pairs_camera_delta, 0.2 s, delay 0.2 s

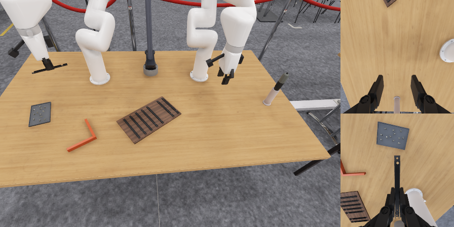R -564 -228 808, -6 64 76, -53 -67 52, 9. L 264 -183 868, -6 64 76, -14 -76 63, 56. Camera 1514, 6 -64 -77

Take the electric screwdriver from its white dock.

R: position x=+97 y=+33 z=+18 rotation rx=-0.8 ry=+10.1 rz=+11.4 grip=-9 | L: position x=+97 y=-25 z=-14 rotation rx=+1.3 ry=-11.2 rz=-13.7
